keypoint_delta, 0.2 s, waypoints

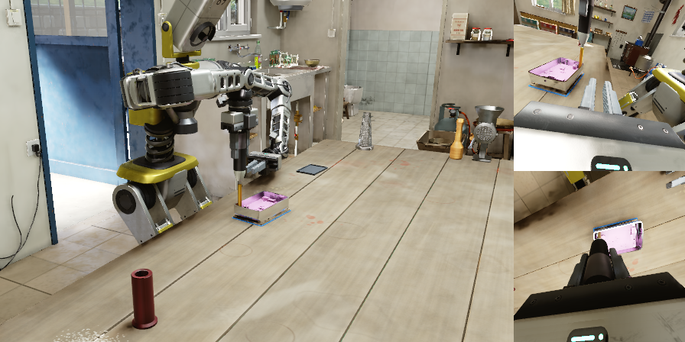R -45 357 1375, 0 100 1, 59 -1 81, 36. L -15 467 1576, -46 6 -89, -89 1 46, 14. Base. Camera 553, 0 29 96, 100 -1 0

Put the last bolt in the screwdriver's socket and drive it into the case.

R500506500506500508494500492 L500500500 B500500500
